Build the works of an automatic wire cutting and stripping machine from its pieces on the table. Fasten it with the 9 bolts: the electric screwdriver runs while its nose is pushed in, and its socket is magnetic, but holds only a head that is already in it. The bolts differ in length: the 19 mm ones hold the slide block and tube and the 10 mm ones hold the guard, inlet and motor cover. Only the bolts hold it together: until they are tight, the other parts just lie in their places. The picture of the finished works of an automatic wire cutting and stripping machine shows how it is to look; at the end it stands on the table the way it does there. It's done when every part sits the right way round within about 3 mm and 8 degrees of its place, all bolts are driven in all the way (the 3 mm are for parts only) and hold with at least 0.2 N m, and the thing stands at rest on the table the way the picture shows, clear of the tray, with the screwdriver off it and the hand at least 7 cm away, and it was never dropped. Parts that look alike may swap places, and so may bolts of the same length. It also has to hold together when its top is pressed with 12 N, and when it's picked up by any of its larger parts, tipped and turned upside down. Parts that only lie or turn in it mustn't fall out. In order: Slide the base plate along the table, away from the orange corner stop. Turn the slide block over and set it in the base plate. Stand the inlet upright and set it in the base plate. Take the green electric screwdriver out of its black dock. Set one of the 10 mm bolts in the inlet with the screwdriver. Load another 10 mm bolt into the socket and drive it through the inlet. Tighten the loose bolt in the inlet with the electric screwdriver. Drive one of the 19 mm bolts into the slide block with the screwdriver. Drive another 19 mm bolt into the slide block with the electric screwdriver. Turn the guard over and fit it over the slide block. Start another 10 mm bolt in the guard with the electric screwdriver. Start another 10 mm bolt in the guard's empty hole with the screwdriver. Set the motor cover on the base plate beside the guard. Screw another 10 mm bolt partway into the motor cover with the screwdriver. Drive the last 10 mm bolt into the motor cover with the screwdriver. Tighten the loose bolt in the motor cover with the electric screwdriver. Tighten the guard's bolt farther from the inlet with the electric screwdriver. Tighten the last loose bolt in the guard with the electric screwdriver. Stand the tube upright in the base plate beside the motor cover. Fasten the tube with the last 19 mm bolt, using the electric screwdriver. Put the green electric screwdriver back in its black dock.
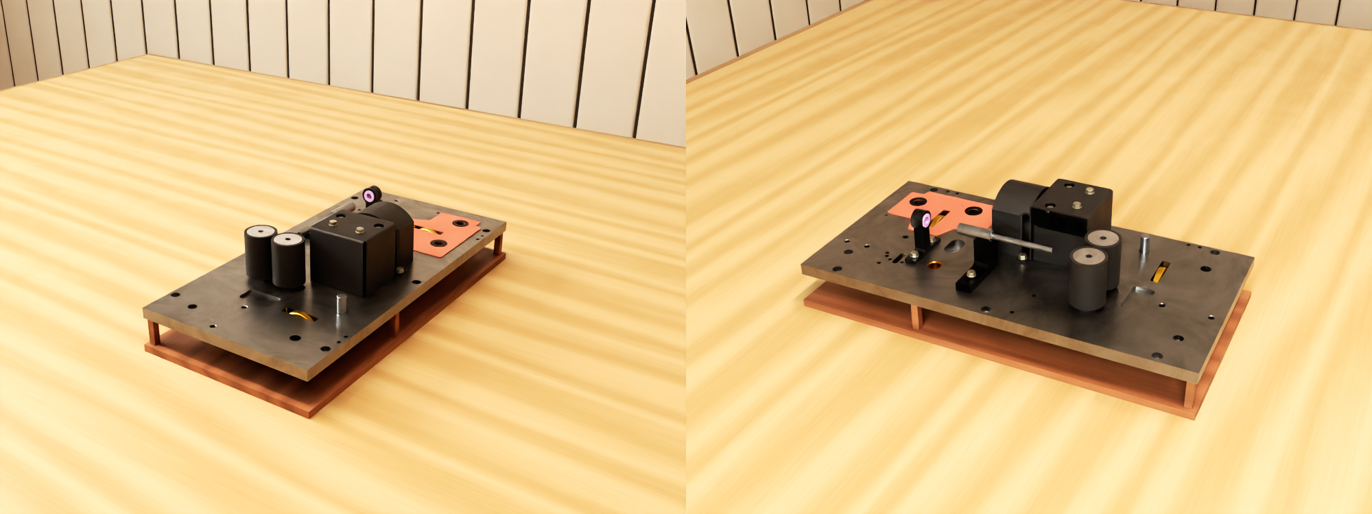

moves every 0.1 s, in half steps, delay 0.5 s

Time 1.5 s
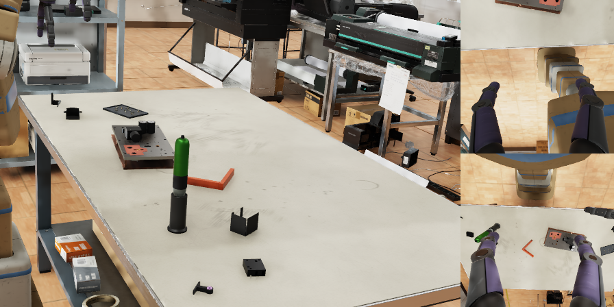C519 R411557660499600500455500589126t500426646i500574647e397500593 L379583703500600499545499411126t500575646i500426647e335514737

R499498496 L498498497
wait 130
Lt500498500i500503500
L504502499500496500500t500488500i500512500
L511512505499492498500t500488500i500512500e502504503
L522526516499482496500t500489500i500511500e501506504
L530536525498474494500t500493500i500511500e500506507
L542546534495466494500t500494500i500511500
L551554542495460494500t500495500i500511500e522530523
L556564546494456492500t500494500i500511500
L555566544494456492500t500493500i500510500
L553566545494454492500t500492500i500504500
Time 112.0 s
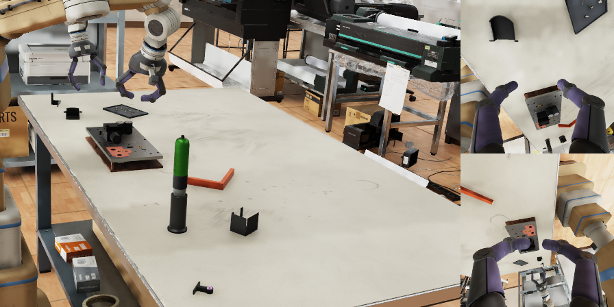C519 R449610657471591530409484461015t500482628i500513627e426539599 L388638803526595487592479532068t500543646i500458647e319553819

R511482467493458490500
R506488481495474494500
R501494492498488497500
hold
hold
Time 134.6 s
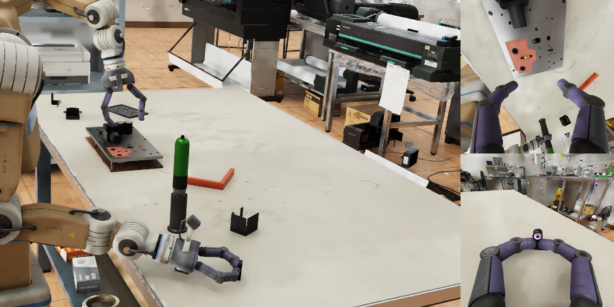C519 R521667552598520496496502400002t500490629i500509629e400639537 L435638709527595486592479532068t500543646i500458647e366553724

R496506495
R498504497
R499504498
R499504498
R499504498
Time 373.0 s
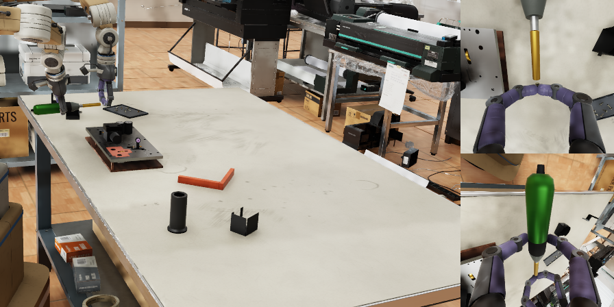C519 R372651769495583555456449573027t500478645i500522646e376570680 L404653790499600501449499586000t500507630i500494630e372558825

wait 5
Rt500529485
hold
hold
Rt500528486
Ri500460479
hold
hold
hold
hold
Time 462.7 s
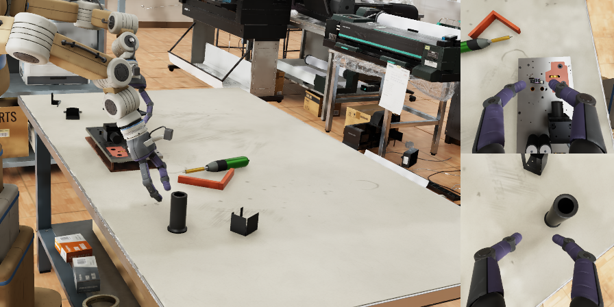C519 R472655622547588491481499402052t500466646i500534646e399565602 L440642724524583450410499455038t500528646i500473647e386579799

R499498498 L499498498 B501462578
B502459583
B502460582
B501460582
B501460582
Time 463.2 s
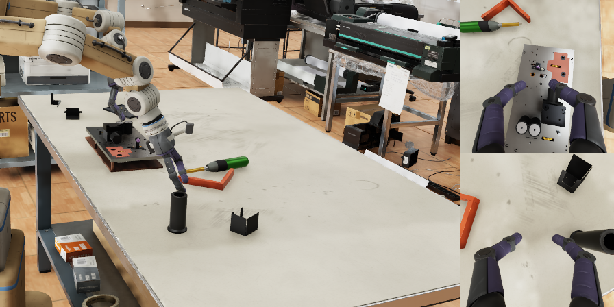C519 R485655638547588500500500400052t500466646i500534646e416565605 L433642733533583456420499439038t500528646i500473647e367579796

B502461580
B501464574
B501466569
B501470560
B501474552
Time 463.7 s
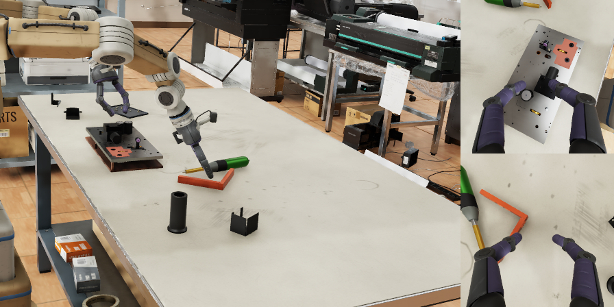C519 R497655668545588513528500404052t500466646i500534646e441566617 L421642744544583467441499419038t500528646i500473647e339579786

B500480543
B500485532
B500490521
B500495510
hold
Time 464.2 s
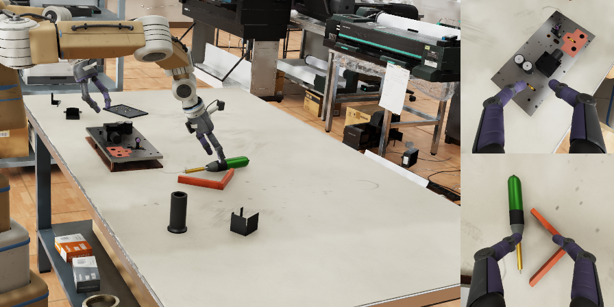C519 R501655697541588524552500415052t500466646i500534646e460565633 L408642750551583480464499407038t500528646i500473647e318579770

hold
hold
hold
hold
hold
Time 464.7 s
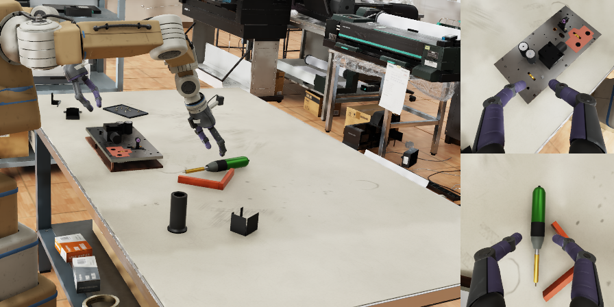C519 R500655709538588528561500421052t500466646i500534646e466565641 L402642752553583485474499404038t500528646i500473647e310579762

hold
hold
hold
hold
hold
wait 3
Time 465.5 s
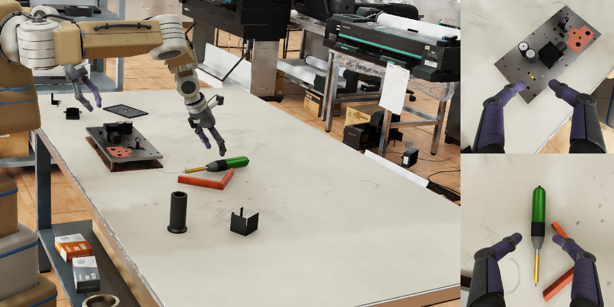C519 R500655709538588528561500420052t500466646i500534646e466565641 L402642752553583485474499404038t500528646i500473647e310579762

hold
hold
hold
hold
hold
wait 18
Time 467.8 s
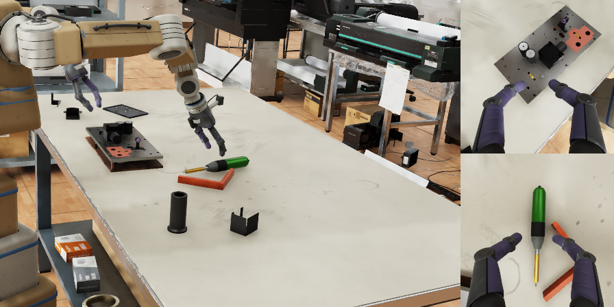C519 R500655709538588528561500420052t500466646i500534646e466565641 L402642752553583485474499404038t500528646i500473647e310579762

hold
hold
hold
hold
hold
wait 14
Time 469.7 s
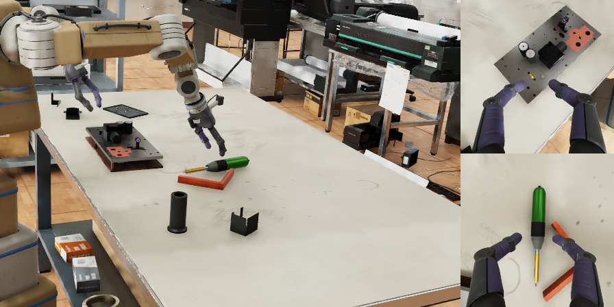C519 R500655709538588528561500420052t500466646i500534646e466565641 L402642752553583485474499404038t500528646i500473647e310579762

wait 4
Rt500501500i500499500
R499502498t500504499i500493499
R503508500t500509499i500487498
R507518502t500515497i500479495
R508526504t500499501i500503501
R508528504e492540513
R506528501i500512503
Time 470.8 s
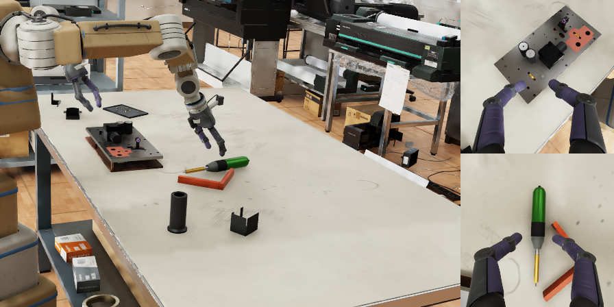C519 R500655709538588528561500420051t500466646i500534646e466565641 L402642752553583485474499404038t500528646i500473647e310579762

R503526498
R502522499
R500518500
R496518501
R494510499
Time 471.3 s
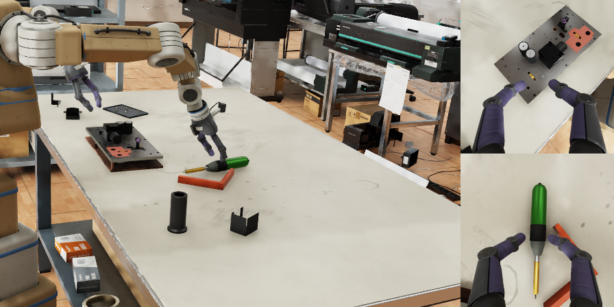C519 R502662710538588528561500420041t500470646i500528646e465571643 L402642752553583485474499404038t500528646i500473647e310579762

R494504499
hold
hold
hold
hold
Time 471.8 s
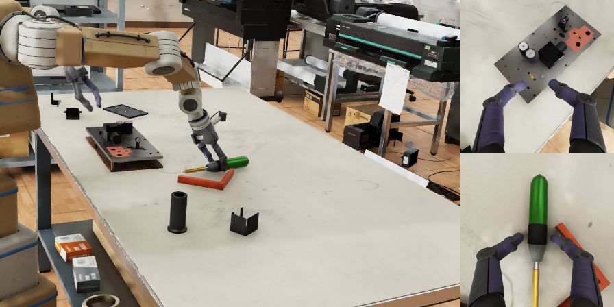C519 R503668710538588528561500420045t500469646i500531647e464576644 L402642752553583485474499404038t500528646i500473647e310579762

hold
Rt500505500i500495500
hold
Rt500505500i500495500
Rt500505500i500495500
Rt500505500i500499500
Rt500505500
Rt500505500
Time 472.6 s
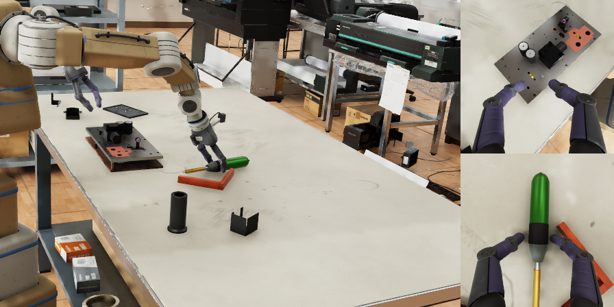C519 R503668710538588528561500421041t500471646i500529647e463577645 L402642752553583485474499404038t500528646i500473647e310579762

Rt500507498i500488497
Rt500517493i500472489
Rt500526487i500459479
Rt500527486i500458478
R498496497t500528486i500458478
hold
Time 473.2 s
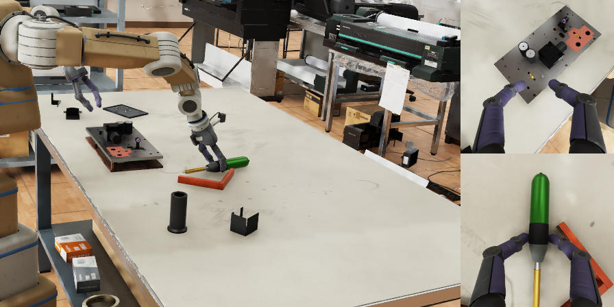C519 R503668710538588529561500421031t500479647i500526647e463577645 L402642752553583485474499404038t500528646i500473647e310579762

Rt500527487
hold
hold
hold
hold
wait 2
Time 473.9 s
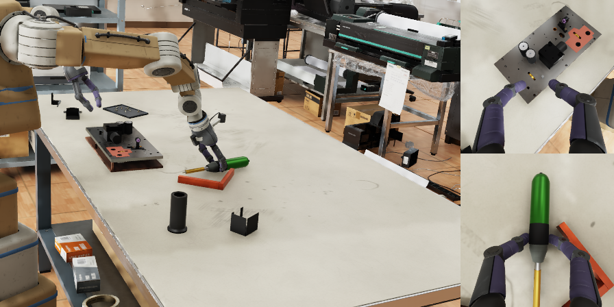C519 R503669710538588529561500420027t500481645i500524646e463577645 L402642752553583485474499404038t500528646i500473647e310579762

hold
R498494497
R498492497
R496488498
R496482498
R489480495
R481476491500502500500
R469480485
R459486481499502498500
R449490478499502498500
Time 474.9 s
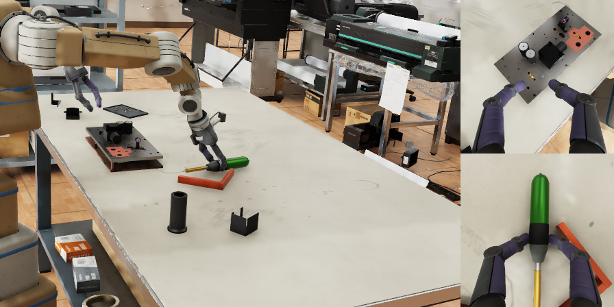C519 R503668710538588528561500421027t500481645i500524646e464576644 L402642752553583485474499404038t500528646i500473647e310579762

R445490479502504499500
R442492475
R442494475
R443494472
R443494470500498500500
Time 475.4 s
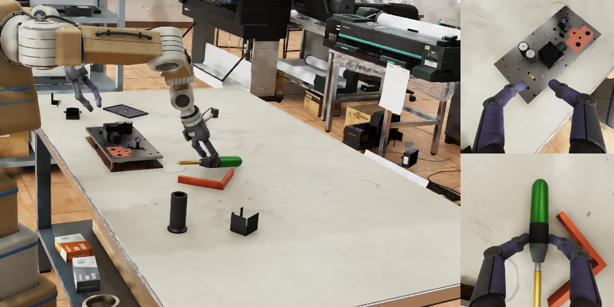C519 R496665707539588528560499420027t500481645i500524646e466573641 L402642752553583485474499404038t500528646i500473647e310579762

R446494467498494501500
R448496466498492501500
R446494467500492500500
R444494467499492498500
R444494467500492500500
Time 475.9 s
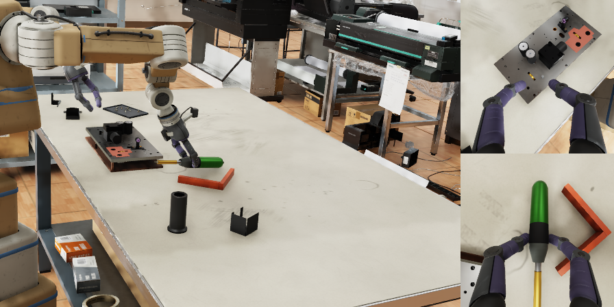C519 R482664701539588528558500419027t500481645i500524646e468571638 L402642752553583485474499404038t500528646i500473647e310579762

R446496467500490500500
R451496467500490500500
R455496466500490500500
R462498461500486500500
R469498458500484500500
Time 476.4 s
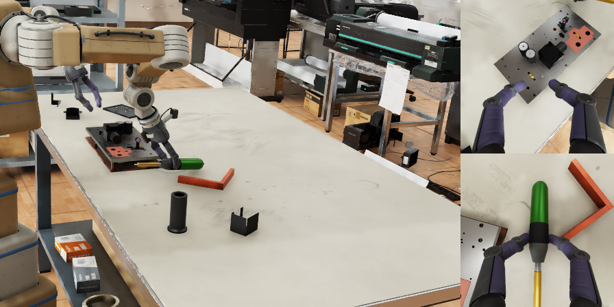C519 R468663692537588530564499423027t500481645i500524646e469570635 L402642752553583485474499404038t500528646i500473647e310579762

R478498457499482498500e514500468
R483498456499480498500
R487500455500478500500
R487500455500480500500
R489500461500484500500
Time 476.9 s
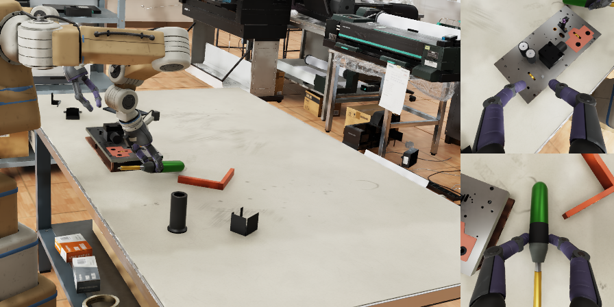C519 R457663684533588534572500430027t500481645i500524646e470571633 L402642752553583485474499404038t500528646i500473647e310579762

R493504473500488500500
R494508482500492500500
R496510491500494500500
R498508497
R499508498
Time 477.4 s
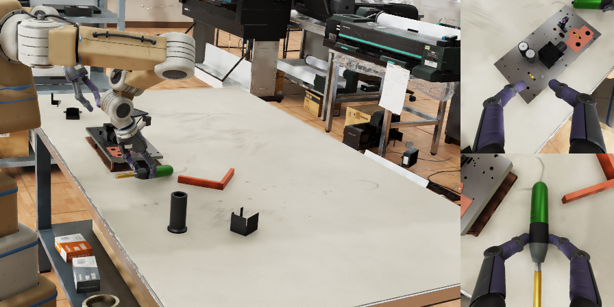C519 R453664673527588539583499444027t500481645i500524646e474572621 L402642752553583485474499404038t500528646i500473647e310578762

R500504500
hold
R497498500
hold
hold
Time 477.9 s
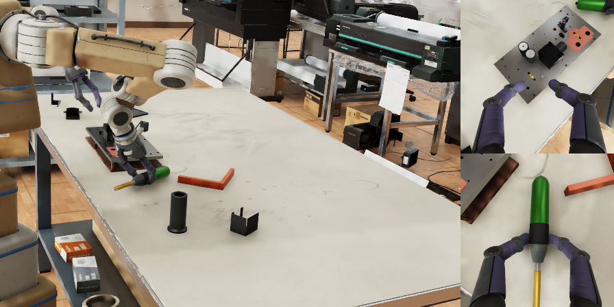C519 R453667670525588540586499449027t500481645i500524646e475575613 L402642752553583485474499404038t500528646i500473647e310578762

hold
hold
hold
hold
hold
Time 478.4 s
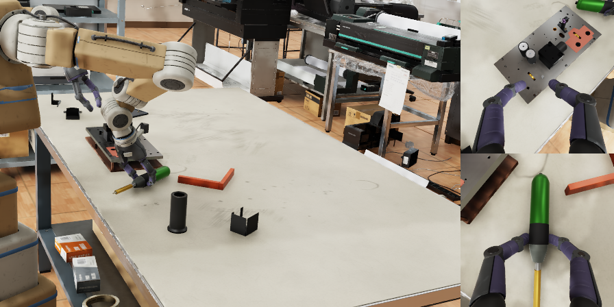C519 R453668670525588540586499449027t500481645i500524646e475576612 L402642752553583485474499404038t500528646i500473647e311578762

hold
hold
hold
hold
hold
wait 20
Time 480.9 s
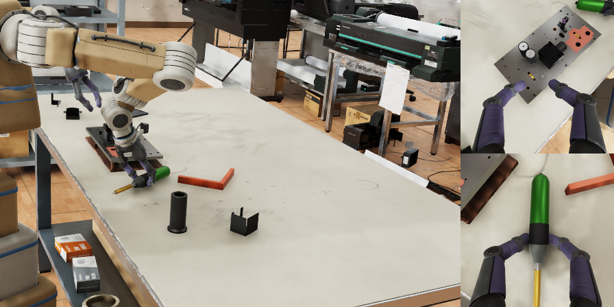C519 R453668670525588540586499449027t500481645i500524646e475577612 L402642752553583485474499404038t500528646i500473647e310578762

hold
hold
hold
hold
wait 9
R499498498t500514494i500477492
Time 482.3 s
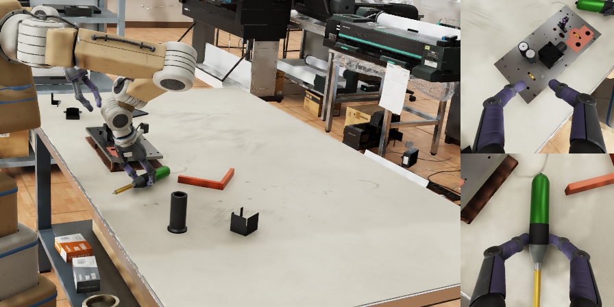C519 R453668670525588540586499449027t500481645i500524646e475577612 L402642752553583485474499404038t500528646i500473647e310578762

Rt500501500i500499500
Rt500498500i500502500
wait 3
Rt500497500i500503500
Rt500496500i500504500
Ri500503500
Rt500497500i500499500
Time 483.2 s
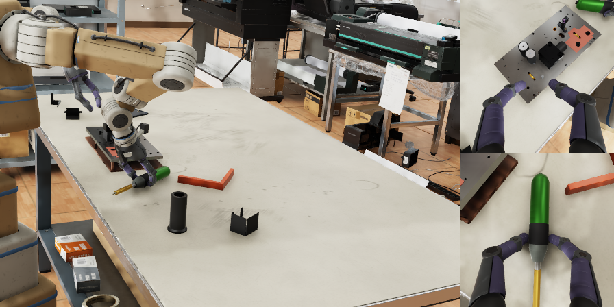C519 R453668670525588540586499449032t500478646i500527646e475577612 L402642752553583485474499404038t500528646i500473647e311578762

Rt500495500i500501500
Rt500495500
Ri500502500
hold
R498496501498500501500t500498500i500502500
R498496501495500504500
R501496504488500507500t500499500
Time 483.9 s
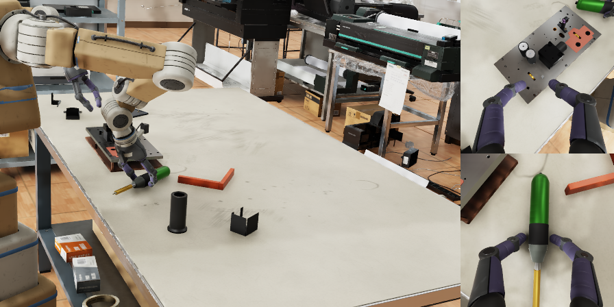C519 R453668670525588540586499449040t500472646i500529646e475577612 L402642752553583485474499404038t500528646i500473647e311578762

R504498505481500511500
R505496506473500514500
R506496508467500519500
R507494512464500522500e486470559
R508496511462500523500
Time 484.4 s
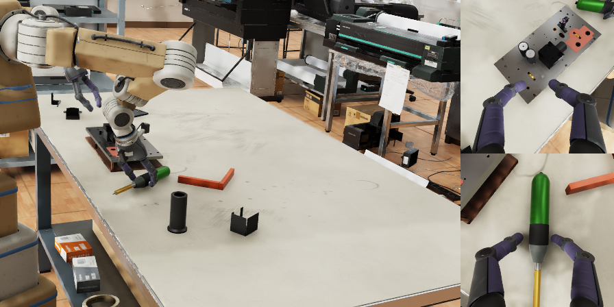C519 R453669670523589538586499449048t500468646i500532646e475576613 L402642752553583485474499404038t500528646i500473647e311578762

R508496511462500523500
R505498511462500523500
R504496512465500520500
R504496509470500517500
R504496505478500514500
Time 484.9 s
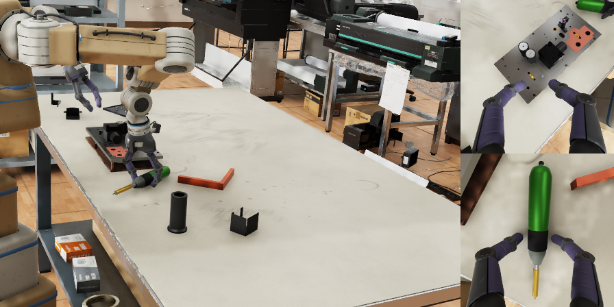C519 R455669672509599514586499449048t500467646i500532646e473570623 L402642752553583485474499404038t500528646i500473647e311578762

R504496502484500509500
R502498499489500505500
hold
hold
hold
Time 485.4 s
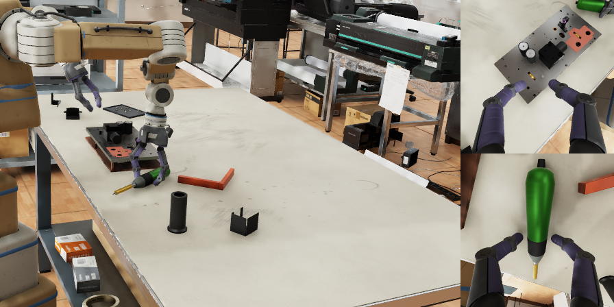C519 R456669674491598484586499449048t500467646i500532646e467568640 L402642752553583485474499404038t500528646i500473647e310578762

hold
hold
hold
hold
hold
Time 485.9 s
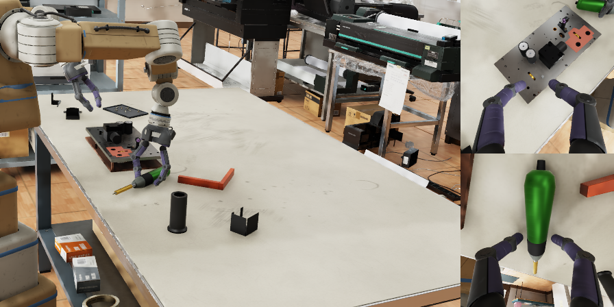C519 R456669674487597477586499449048t500467646i500532646e463570645 L402642752553583485474499404038t500528646i500473647e310578762

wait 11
R497496500
R498496501
R498496501
hold
hold
hold
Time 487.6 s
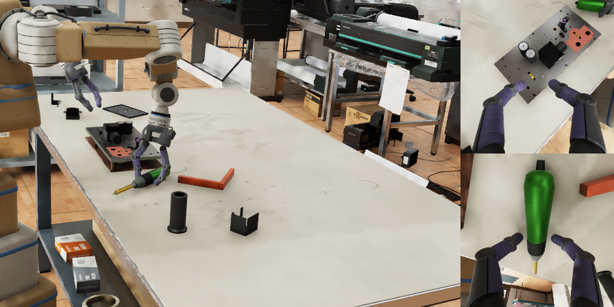C519 R456669674488597477586499449048t500467646i500532646e463570645 L402642752553583485474499404038t500528646i500473647e310578762

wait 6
Rt500505500i500495500
hold
hold
Rt500505500i500495500
Ri500495500
Rt500505500
Rt500505500i500496500
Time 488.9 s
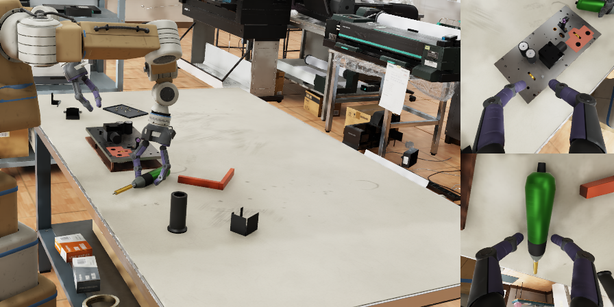C519 R456669675488597477586499449044t500470646i500530646e463570646 L402642752553583485474499404038t500528646i500473647e310578762

Rt500504499i500494498
Rt500515495i500477492
Rt500524489i500464482
Rt500528487i500460479
Rt500529486i500460478
Rt500528487i500460479
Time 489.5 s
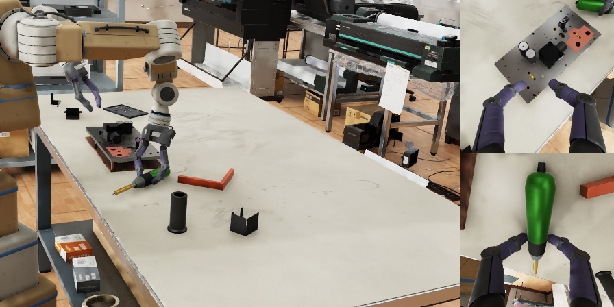C519 R456668675488597477586499449030t500477646i500523646e463570646 L402642752553583485474499404038t500528646i500473647e310578762

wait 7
R499492498
R499488498
R499476498
R499462498
R497446500
R497436500
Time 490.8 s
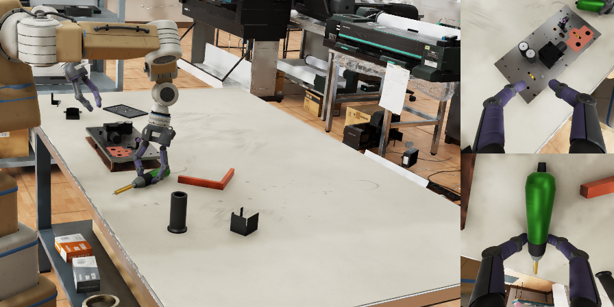C519 R456669675488597477586499449027t500478645i500522646e463570646 L402642752553583485474499404038t500528646i500473647e310578762

R497428500e497448500
R497424500
R498426501e492446499
R500438497e489452498
R502448496
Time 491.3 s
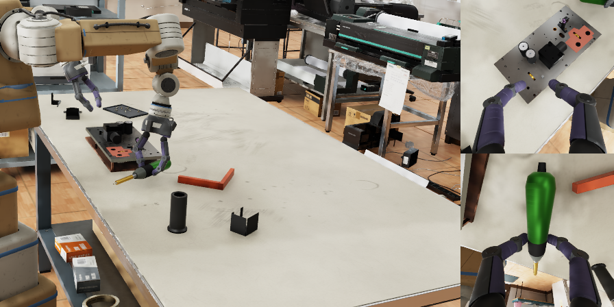C519 R456661675488597478586499449027t500478645i500522646e464565644 L402642752553583485474499404038t500528646i500473647e310578762

R500460497
R498476497
hold
hold
hold
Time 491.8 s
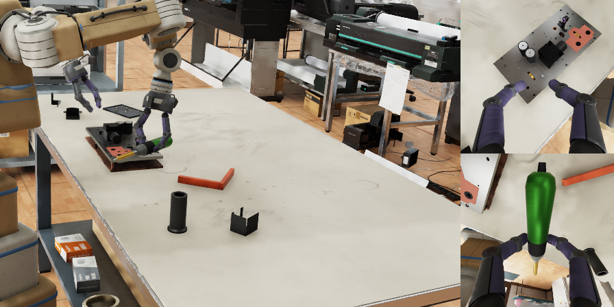C519 R457644675488597478586499449027t500478645i500522646e464552642 L402642752553583485474499404038t500528646i500473647e310579762

hold
hold
hold
hold
hold
hold
